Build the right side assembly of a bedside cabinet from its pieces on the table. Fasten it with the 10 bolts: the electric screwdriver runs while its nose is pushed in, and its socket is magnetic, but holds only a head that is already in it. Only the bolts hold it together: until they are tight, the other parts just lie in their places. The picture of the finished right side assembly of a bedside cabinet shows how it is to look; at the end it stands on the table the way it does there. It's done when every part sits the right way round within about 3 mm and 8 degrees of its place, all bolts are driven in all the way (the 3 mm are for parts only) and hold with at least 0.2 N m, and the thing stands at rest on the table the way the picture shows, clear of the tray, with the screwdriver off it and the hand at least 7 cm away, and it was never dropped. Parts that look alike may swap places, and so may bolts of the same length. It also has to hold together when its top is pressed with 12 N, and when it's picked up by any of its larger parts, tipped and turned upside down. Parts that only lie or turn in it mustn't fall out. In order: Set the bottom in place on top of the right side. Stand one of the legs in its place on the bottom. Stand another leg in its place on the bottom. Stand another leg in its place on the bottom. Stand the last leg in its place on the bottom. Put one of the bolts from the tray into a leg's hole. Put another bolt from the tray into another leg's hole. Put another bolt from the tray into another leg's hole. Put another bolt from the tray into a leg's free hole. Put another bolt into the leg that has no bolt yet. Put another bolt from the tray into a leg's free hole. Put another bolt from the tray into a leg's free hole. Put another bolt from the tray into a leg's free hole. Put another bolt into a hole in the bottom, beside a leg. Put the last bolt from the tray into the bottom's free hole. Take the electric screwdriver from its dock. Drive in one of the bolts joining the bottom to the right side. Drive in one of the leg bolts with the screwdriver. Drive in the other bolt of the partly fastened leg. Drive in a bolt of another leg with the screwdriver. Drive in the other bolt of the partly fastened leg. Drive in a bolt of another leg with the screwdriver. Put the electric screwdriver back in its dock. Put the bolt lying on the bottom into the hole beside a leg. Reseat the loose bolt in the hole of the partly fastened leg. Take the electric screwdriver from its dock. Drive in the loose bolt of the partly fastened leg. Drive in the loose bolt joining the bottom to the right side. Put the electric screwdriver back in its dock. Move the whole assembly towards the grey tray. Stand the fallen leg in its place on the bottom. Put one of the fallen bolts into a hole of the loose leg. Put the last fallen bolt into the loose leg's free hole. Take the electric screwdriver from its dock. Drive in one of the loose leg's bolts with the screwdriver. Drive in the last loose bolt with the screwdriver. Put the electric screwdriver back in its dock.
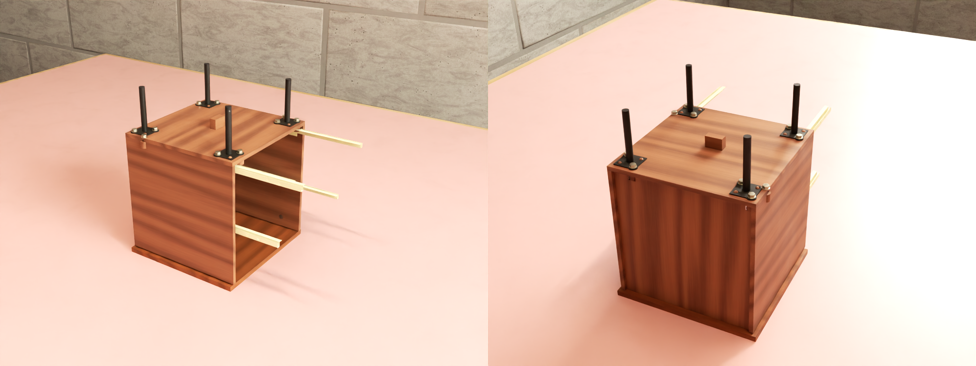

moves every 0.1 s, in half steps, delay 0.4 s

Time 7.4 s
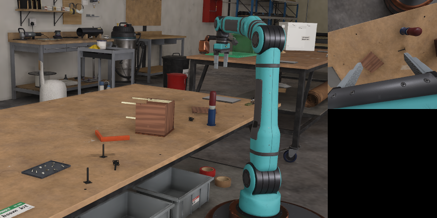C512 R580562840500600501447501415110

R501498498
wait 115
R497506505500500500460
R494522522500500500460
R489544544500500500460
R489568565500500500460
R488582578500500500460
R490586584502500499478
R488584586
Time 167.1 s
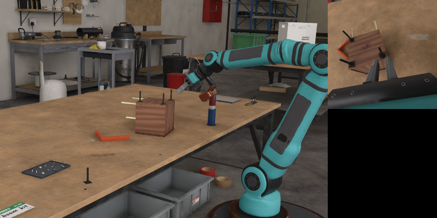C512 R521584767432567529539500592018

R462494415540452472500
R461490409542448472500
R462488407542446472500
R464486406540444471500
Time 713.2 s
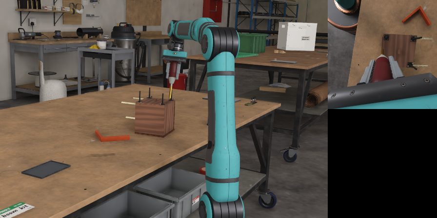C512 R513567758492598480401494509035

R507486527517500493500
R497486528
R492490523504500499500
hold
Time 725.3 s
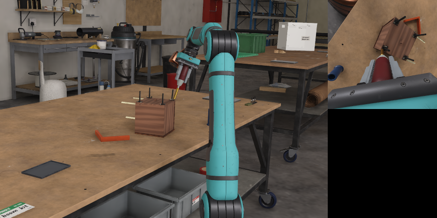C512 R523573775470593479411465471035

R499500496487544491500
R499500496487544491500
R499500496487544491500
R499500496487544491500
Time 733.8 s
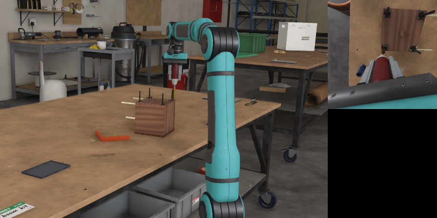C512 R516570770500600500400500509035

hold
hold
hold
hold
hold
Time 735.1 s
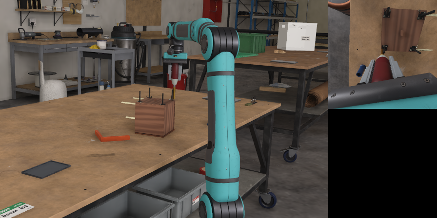C512 R516570770500600500400500509035

hold
hold
hold
hold
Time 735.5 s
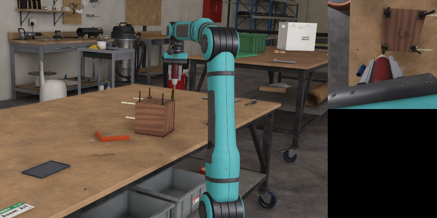C512 R516570770500600500400500509035

hold
hold
hold
hold
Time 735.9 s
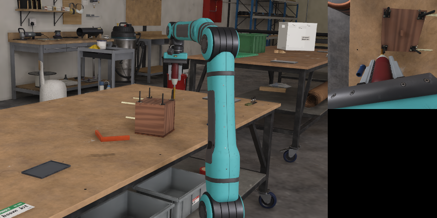C512 R516570770500600500400500509035

hold
hold
hold
hold
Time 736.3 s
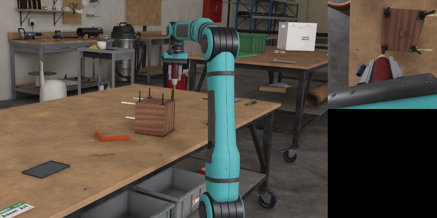C512 R516570770500600500400500509035

hold
hold
hold
hold
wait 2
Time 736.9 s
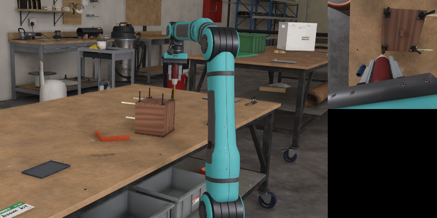C512 R516570770500600500400500509035

hold
hold
hold
hold
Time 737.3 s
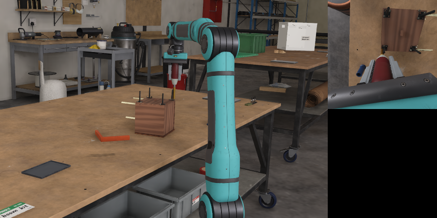C512 R516570770500600500400500509035

hold
hold
hold
hold
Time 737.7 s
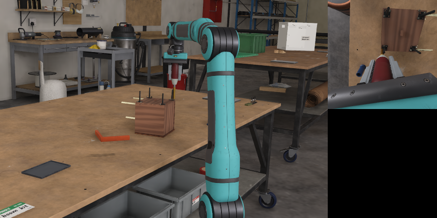C512 R516570770500600500400500509035

hold
hold
hold
hold
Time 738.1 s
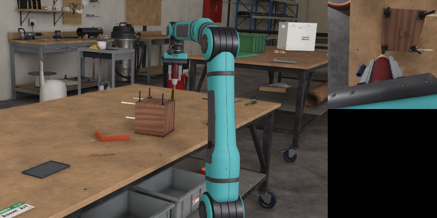C512 R516570770500600500400500509035

hold
hold
hold
hold
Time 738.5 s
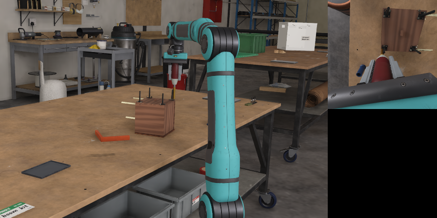C512 R516570770500600500400500509035

hold
hold
hold
hold
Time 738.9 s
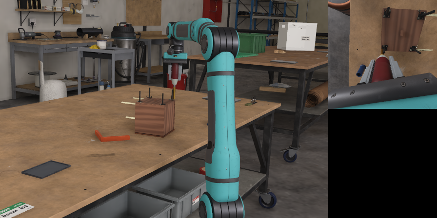C512 R516570770500600500400500509035

hold
hold
hold
hold
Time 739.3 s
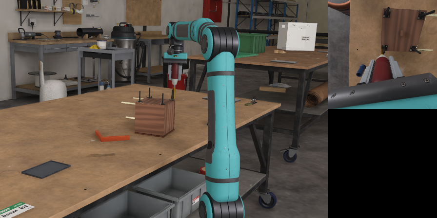C512 R516570770500600500400500509035

hold
hold
hold
hold
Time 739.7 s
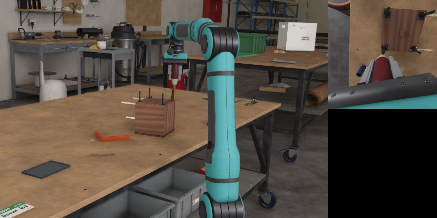C512 R516570770500600500400500509035

hold
hold
hold
hold
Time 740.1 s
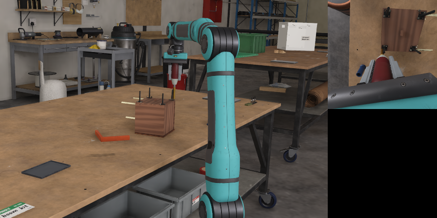C512 R516570770500600500400500509035

hold
hold
hold
hold
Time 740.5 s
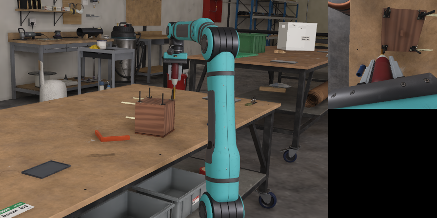C512 R516570770500600500400500509035

hold
hold
hold
hold
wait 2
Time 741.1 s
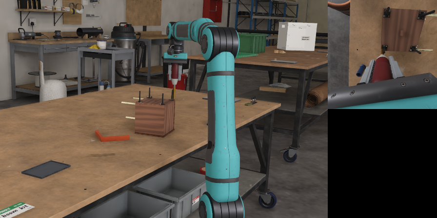C512 R516570770500600500400500509035

hold
hold
hold
hold
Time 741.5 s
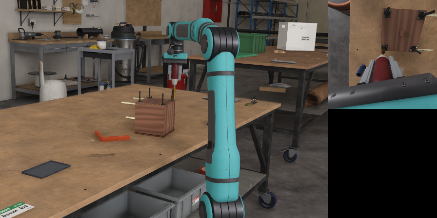C512 R516570770500600500400500509035

hold
hold
hold
hold
hold
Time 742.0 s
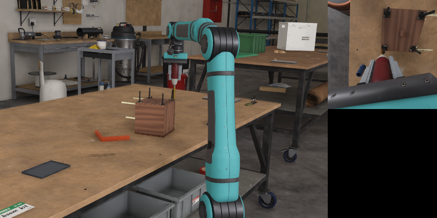C512 R516570770500600500400500509035

hold
hold
hold
hold
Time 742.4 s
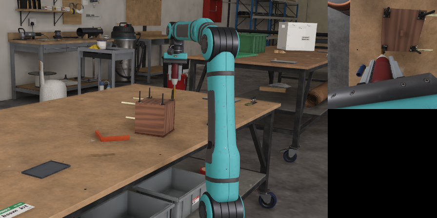C512 R516570770500600500400500509035

hold
hold
hold
hold
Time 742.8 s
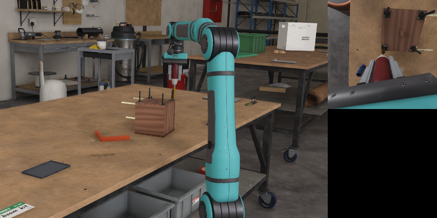C512 R516570770500600500400500509035

hold
hold
hold
hold
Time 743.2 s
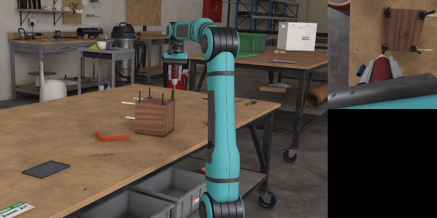C512 R516570770500600500400500509035

hold
hold
hold
hold
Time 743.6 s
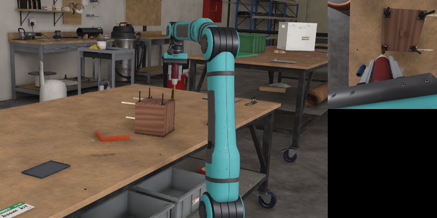C512 R516570770500600500400500509035

hold
hold
hold
hold
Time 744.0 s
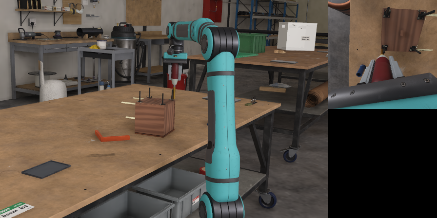C512 R516570770500600500400500509035

hold
hold
hold
hold
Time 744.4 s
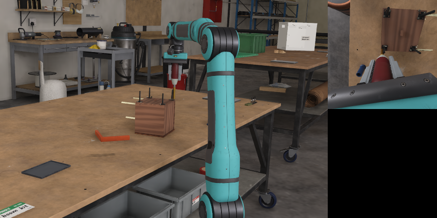C512 R516570770500600500400500509035

hold
hold
hold
hold
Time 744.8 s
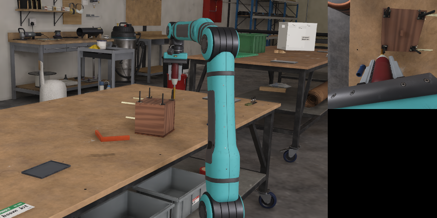C512 R516570770500600500400500509035

hold
hold
hold
hold
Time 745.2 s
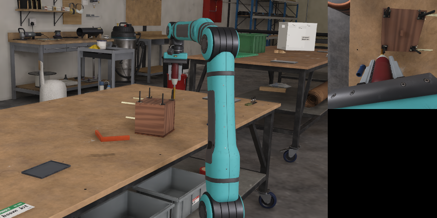C512 R516570770500600500400500509035

hold
hold
hold
hold
